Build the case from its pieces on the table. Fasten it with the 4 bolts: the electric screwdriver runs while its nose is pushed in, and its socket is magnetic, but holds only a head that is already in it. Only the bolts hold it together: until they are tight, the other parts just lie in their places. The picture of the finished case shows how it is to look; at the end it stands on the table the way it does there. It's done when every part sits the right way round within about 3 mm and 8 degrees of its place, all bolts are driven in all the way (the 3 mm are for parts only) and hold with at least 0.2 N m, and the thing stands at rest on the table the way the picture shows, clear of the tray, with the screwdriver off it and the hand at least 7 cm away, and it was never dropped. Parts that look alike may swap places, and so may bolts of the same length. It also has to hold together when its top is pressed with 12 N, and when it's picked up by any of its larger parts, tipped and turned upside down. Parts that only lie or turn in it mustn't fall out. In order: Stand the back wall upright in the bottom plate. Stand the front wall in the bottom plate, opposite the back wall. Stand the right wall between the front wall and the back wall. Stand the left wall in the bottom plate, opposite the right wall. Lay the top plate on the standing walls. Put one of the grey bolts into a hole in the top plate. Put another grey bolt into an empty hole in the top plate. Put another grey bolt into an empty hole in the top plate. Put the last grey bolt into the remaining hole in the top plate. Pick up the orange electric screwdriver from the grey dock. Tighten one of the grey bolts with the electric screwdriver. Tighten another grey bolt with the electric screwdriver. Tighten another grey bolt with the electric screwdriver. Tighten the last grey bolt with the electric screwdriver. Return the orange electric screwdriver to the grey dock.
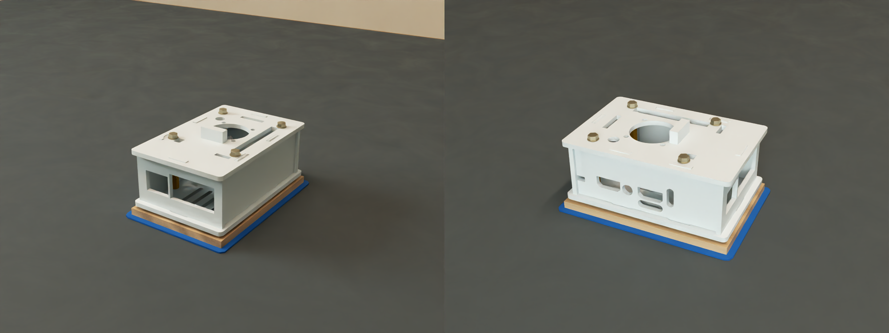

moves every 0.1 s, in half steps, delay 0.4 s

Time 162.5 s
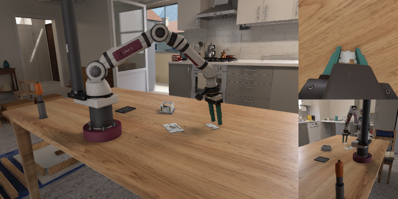C515 R580589482520598507536500407038

R496484500493500519500
R494486499491500523517
R494490499491500520500
R497492498494500515500
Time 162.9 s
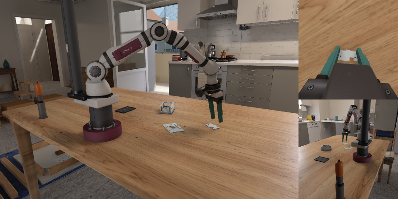C515 R579585482517598506536500407052

hold
R498500499498500503500
hold
R500500500500500500500
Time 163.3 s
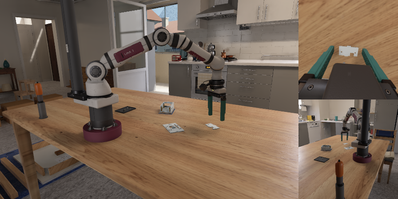C515 R578583482503600500536499407076

hold
hold
hold
hold
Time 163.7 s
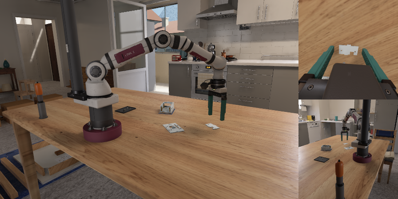C515 R578582481500600499536499407076

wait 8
R500502500500500500485
R502510501499500502500
R506518501498500503466
R509522501499500506500
R511524502499500506476
R509528501
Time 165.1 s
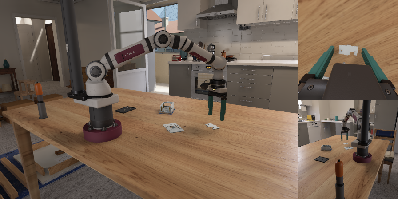C515 R578583481500600500536499407067

R507530500498500503500
R503528499
R500522500
R496512500
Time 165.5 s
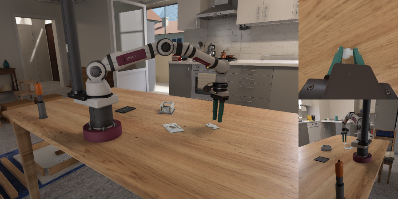C515 R580588482496600498536500407023

R494504499501500498494
R492502498
R493502496500500500491
R492502498
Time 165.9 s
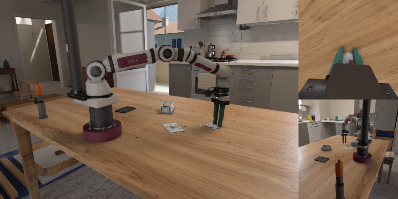C515 R580593481494600498536500407023

R490500497499500502495
R490500497
R493502496
R495502497
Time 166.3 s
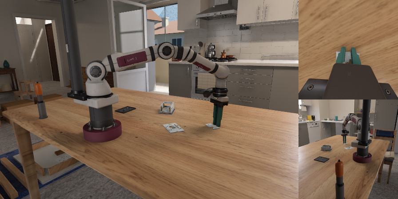C515 R579593481495600498536500407014

R495502497
hold
R497500498
hold
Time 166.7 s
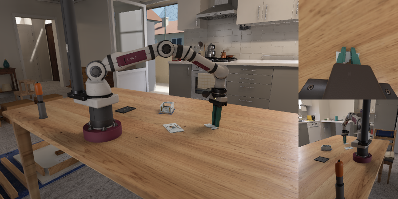C515 R577593480495600498536500407012

hold
hold
hold
hold
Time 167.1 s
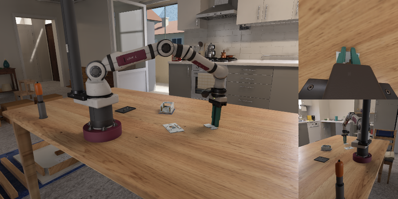C515 R577593480495600498536500407012

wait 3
R500494500
R500482500
R499470502500502500500
R495462504500506500500
R488462509498514499500
R478470515496522500500
R464474526496536500500
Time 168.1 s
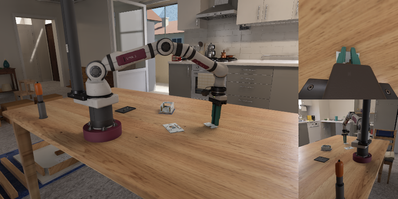C515 R577590480495600498536500407012

R452476535494552499500
R448476537494556499500
R453478533493550500500
R464482526495538501500
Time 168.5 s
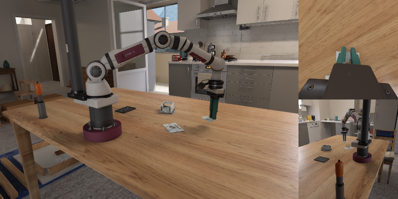C515 R574583483495600496524498403012

R474490517497526501500
R474490517497526498500
R465486524497536498500
R461484528494542499500
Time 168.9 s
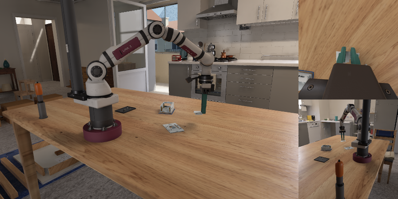C515 R564579489495600493487493401012

R461486528494542499500
R466490522497534498500
R475492515498526499500
R472490516497528498500
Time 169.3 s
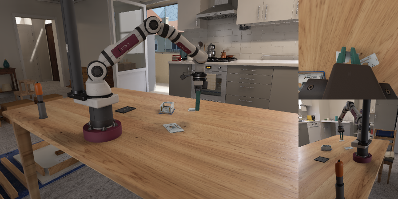C515 R558576494495600492464491407012

R461488524495538497500
R459486527495542497500
R462488526495540497500
R469490521497532498500
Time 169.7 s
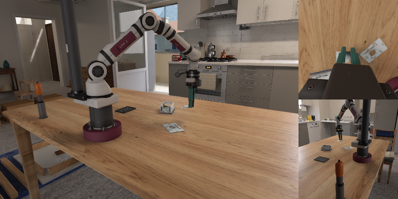C515 R552574498495599490443489418012

R477494516497526498500
R473494519497530498500
R462494526496540495500
R459496527496542495500
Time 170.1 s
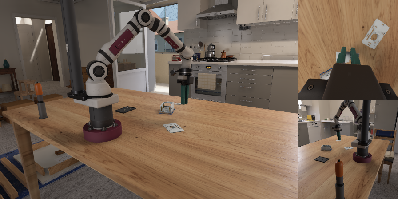C515 R544571503495599487422488438012

R465498524496538495500
R470500520495530497500
R475500515497524498500
R470506520498532496500
